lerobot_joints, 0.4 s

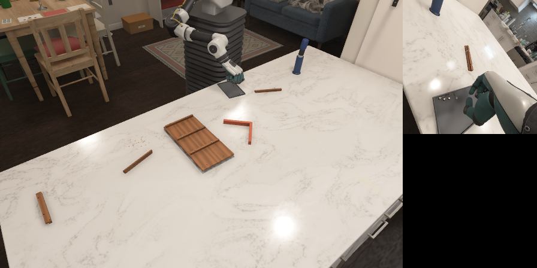R joints 0 62 99 62 -51 -6, 466 -492 30, 3 -5 -100, 97 23 1, 0, tips 17 36 106, 18 58 108, 7 43 74, -10 41 66, -22 39 59. Torso joints 276. Base. Camera 1121 -1612 832, -46 58 -67, 79 61 -1
{"j1.pos": 0.0, "j2.pos": 62.0, "j3.pos": 99.3, "j4.pos": 62.2, "j5.pos": -51.2, "j6.pos": -6.3, "grip.pos": 0, "thumb_x.pos": 17.4, "thumb_y.pos": 35.6, "thumb_z.pos": 106.4, "index_x.pos": 18.3, "index_y.pos": 58.4, "index_z.pos": 107.7, "middle_x.pos": 6.7, "middle_y.pos": 43.5, "middle_z.pos": 74.3, "ring_x.pos": -9.7, "ring_y.pos": 40.5, "ring_z.pos": 65.9, "little_x.pos": -21.6, "little_y.pos": 39.3, "little_z.pos": 59.4, "t1.pos": 276.1, "forward.pos": 0.0, "left.pos": 0.0, "turn_left.pos": 0.0}

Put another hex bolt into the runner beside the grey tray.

{"j1.pos": -1.5, "j2.pos": 65.0, "j3.pos": 98.3, "j4.pos": 67.2, "j5.pos": -49.9, "j6.pos": -5.5, "grip.pos": 0, "thumb_x.pos": 17.4, "thumb_y.pos": 35.4, "thumb_z.pos": 106.5, "index_x.pos": 18.0, "index_y.pos": 58.7, "index_z.pos": 107.9, "middle_x.pos": 6.6, "middle_y.pos": 43.5, "middle_z.pos": 73.5, "ring_x.pos": -9.7, "ring_y.pos": 40.5, "ring_z.pos": 66.0, "little_x.pos": -21.4, "little_y.pos": 39.4, "little_z.pos": 59.4, "t1.pos": 276.1, "forward.pos": 0.0, "left.pos": 0.0, "turn_left.pos": 0.0}
